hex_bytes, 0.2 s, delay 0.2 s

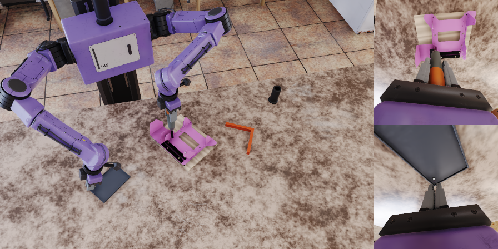R -388 1138 499, -31 94 -14, 42 0 -91, 7. L -66 985 733, 1 100 -1, 51 -1 -86, 30. Base. Camera 1932, 0 82 57, 100 0 0

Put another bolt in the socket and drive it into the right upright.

800800800800800800E898007FE809800800800FFF800800800
